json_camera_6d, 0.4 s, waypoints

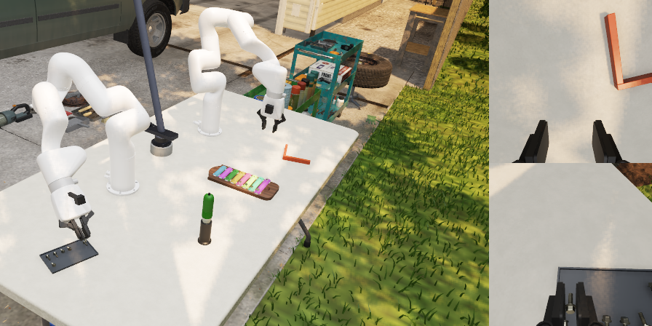R -514 218 1410, 45 89 -11, -70 28 -65, 11. L 117 -173 2073, -12 86 49, 90 31 -31, 45. Camera 1010, 12 -86 -49
{"right": {"position": [-0.514, 0.218, 1.410], "rotation": [0.548, -0.369, -0.751, -0.705, 0.280, -0.652], "gripper": 0.011}, "left": {"position": [0.117, -0.173, 2.073], "rotation": [0.419, -0.404, 0.813, 0.900, 0.307, -0.311], "gripper": 0.045}}

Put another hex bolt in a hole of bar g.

{"right": {"position": [-0.416, 0.218, 1.424], "rotation": [0.639, 0.114, -0.761, -0.761, 0.241, -0.603], "gripper": 0.007}, "left": {"position": [0.117, -0.173, 2.073], "rotation": [0.419, -0.406, 0.812, 0.900, 0.307, -0.311], "gripper": 0.045}}
